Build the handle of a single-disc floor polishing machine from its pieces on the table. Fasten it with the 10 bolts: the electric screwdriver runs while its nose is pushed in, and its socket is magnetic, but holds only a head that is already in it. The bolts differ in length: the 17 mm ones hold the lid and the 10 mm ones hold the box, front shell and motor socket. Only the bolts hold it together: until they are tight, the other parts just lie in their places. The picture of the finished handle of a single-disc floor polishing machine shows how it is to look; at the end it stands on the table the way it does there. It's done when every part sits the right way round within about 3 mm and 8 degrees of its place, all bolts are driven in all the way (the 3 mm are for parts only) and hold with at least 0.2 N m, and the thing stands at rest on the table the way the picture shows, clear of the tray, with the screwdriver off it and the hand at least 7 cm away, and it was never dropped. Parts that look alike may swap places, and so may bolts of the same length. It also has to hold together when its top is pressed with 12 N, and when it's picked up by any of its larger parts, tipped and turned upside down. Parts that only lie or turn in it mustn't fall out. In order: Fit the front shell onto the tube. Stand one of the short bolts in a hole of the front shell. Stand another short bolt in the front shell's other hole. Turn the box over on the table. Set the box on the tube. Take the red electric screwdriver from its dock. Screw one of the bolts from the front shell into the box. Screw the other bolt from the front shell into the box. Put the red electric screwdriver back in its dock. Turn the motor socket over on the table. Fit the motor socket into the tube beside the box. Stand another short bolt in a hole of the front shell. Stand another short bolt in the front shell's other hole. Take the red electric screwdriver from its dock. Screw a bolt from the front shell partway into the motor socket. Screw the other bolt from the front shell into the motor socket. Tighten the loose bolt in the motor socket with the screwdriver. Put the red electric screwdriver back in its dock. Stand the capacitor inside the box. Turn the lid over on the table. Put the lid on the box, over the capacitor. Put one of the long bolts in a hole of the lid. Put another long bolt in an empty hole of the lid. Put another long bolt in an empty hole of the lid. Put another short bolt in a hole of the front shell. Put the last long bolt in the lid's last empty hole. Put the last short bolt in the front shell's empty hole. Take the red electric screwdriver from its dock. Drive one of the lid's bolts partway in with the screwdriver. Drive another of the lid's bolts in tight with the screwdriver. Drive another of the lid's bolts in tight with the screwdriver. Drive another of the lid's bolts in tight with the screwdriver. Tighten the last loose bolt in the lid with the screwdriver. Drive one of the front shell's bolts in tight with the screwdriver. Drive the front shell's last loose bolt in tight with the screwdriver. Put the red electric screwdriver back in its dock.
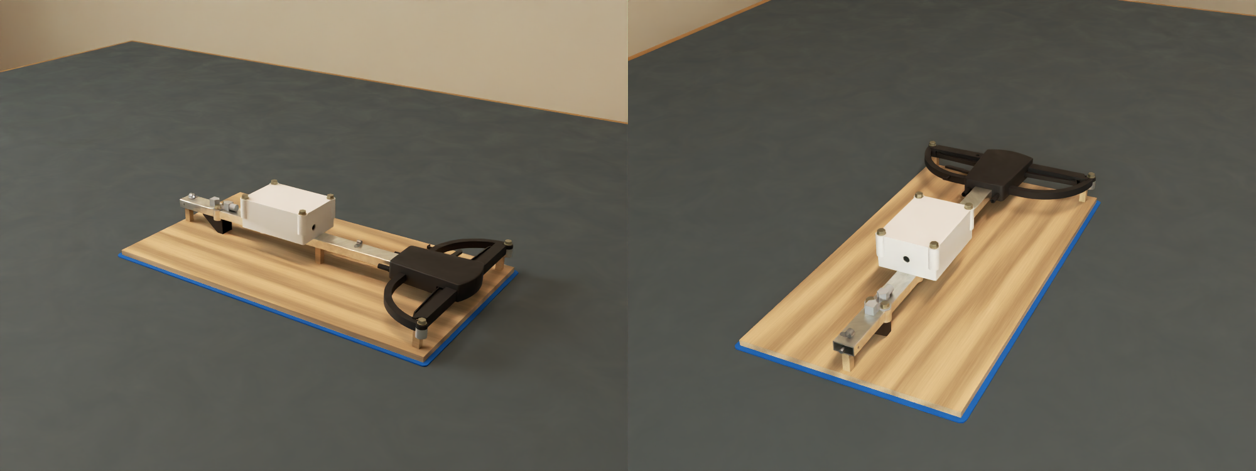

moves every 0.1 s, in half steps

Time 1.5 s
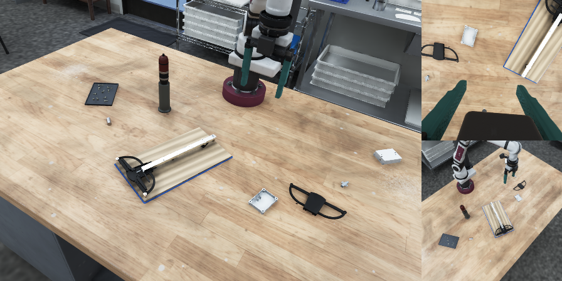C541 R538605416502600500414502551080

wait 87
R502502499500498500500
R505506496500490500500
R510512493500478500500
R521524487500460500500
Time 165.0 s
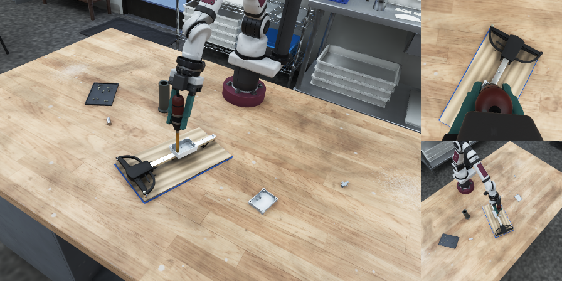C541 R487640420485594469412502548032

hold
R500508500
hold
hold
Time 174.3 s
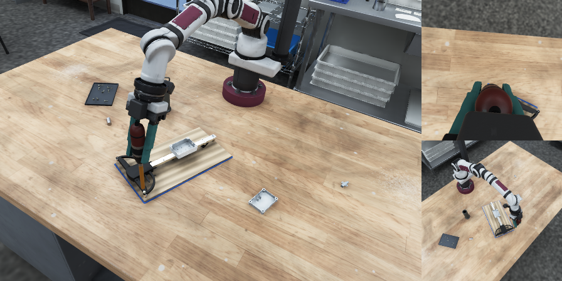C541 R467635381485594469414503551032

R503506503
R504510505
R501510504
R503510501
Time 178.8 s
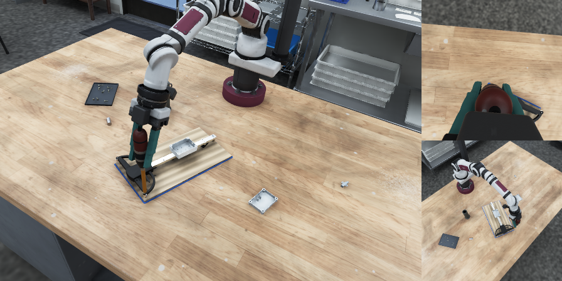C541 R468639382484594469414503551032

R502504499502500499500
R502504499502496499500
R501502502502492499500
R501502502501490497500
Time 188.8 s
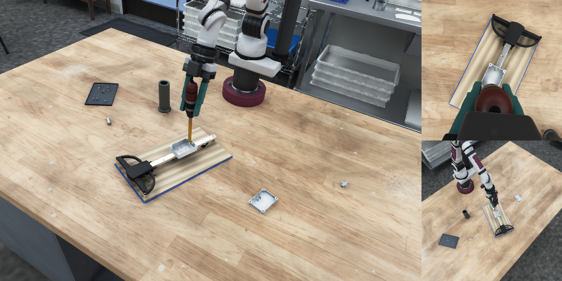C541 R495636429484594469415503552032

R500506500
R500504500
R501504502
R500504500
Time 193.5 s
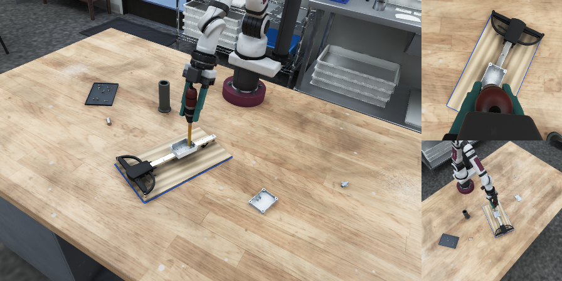C541 R495640429484594470415503553032

R502506499
hold
R500508500
hold
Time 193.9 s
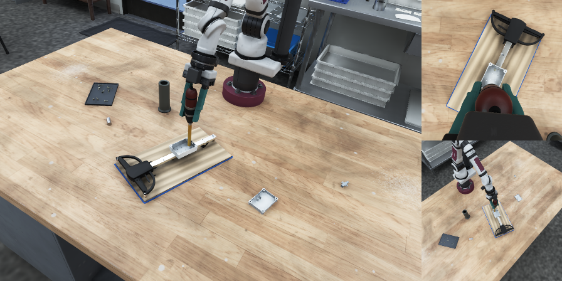C541 R495640429484594470415502553032

hold
hold
hold
hold
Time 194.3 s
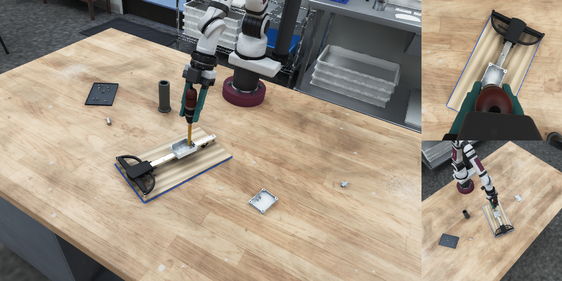C541 R495640429484594470415502553032

hold
R501506502
hold
hold
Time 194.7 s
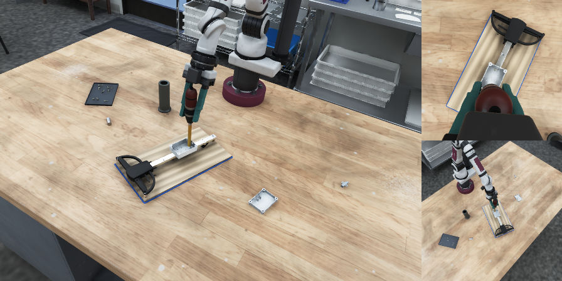C541 R495640429484594469415503553032

hold
R500508500
R502508499
hold
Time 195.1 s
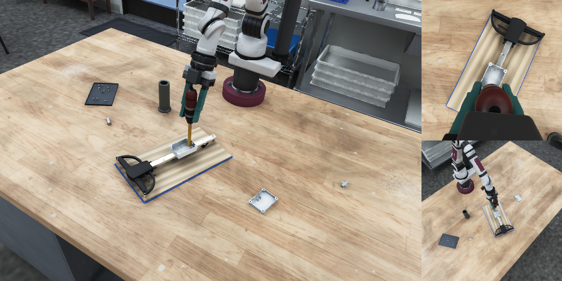C541 R495640429484594470415502553032

hold
hold
hold
hold
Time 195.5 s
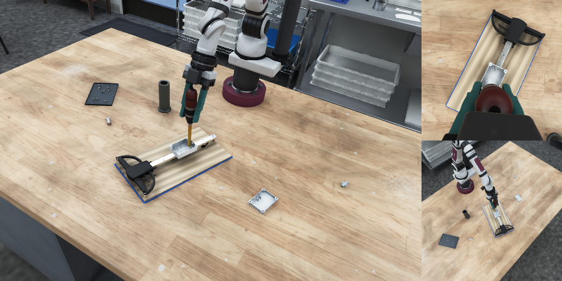C541 R495640429484594470414502552032

hold
hold
hold
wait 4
R502504499499496498500
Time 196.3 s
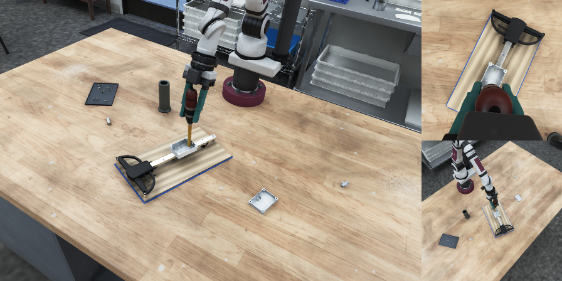C541 R495640429484594470415502553032

R502502499499494498500
R503500501500494500500
R503498501500494500500
hold
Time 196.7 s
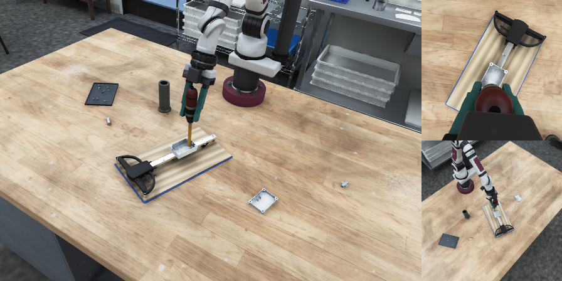C541 R495640429485594469413502549032

R500498500501498497500
R500496500
R501494502
hold
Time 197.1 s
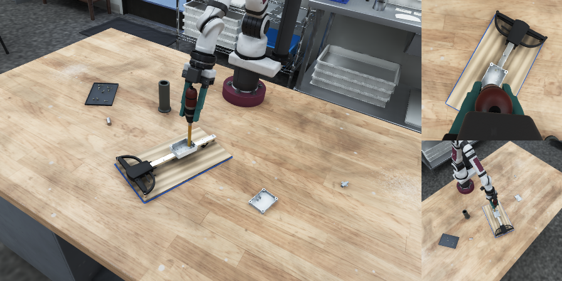C541 R495640429486594469412502548032

R501494502
R500494500
hold
R502494499
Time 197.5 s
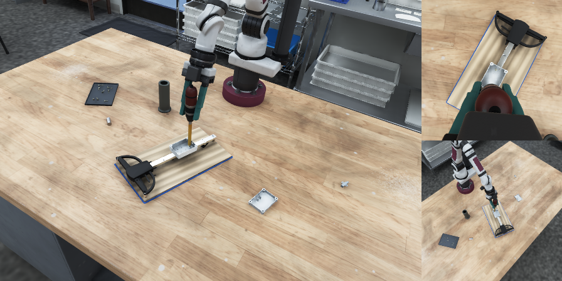C541 R495639429486594469412503548032

R502494499
hold
hold
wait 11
R498496501
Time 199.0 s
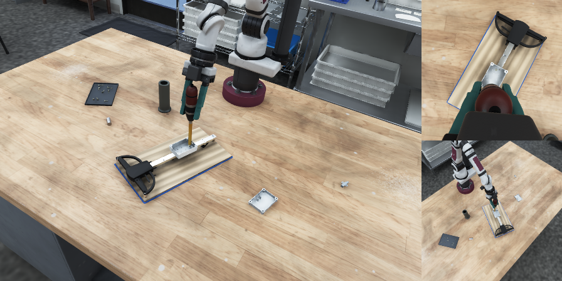C541 R495638429486594469412503548032

R498494501
R500492500
R502488499
R500480500
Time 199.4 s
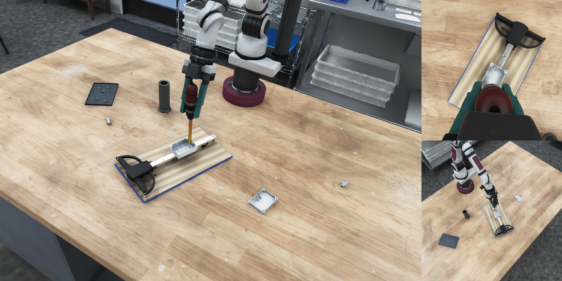C541 R495636429486594469412503548032

R496468508500504500500
R490454520500514500500
R481446538498528501500
R468446558500542500500
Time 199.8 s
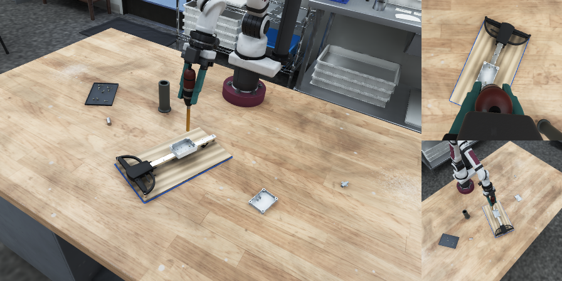C541 R492627435482594470420503560032

R461450575502552499500
R461456582503556501500
R462462586503556501500
R461466588503558501500
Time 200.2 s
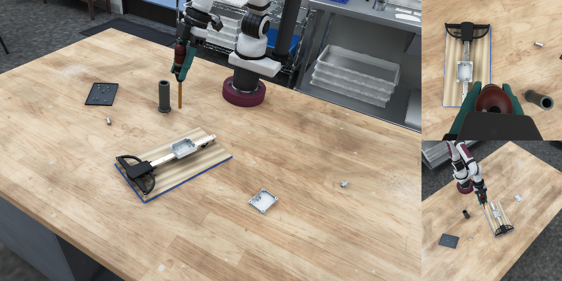C541 R485618452472594479449504586032

R463470587503558501500
R465476587503558501500
R465484587502558499500
R463492587502558499500
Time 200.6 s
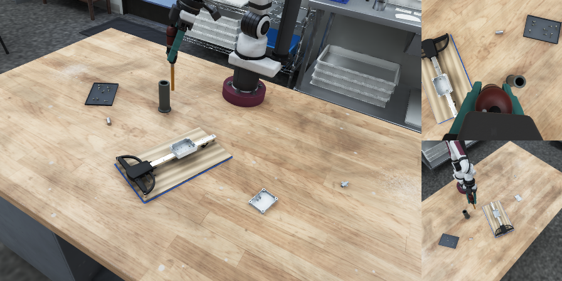C541 R478613470467594492487504599032

R466498582503556501500
R468502577503552501500
R474504569503546501500
R478508557503536501500
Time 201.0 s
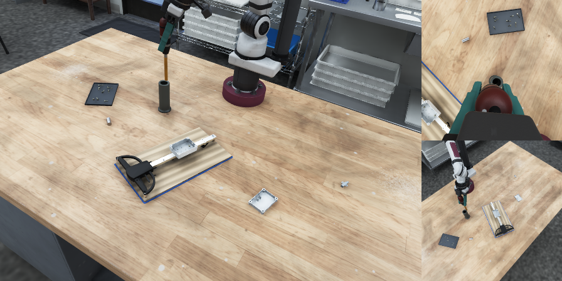C541 R473614485466594504522503597032

R486514540503526501500
R492518521502514499500
R496514508
R499506503500502500500
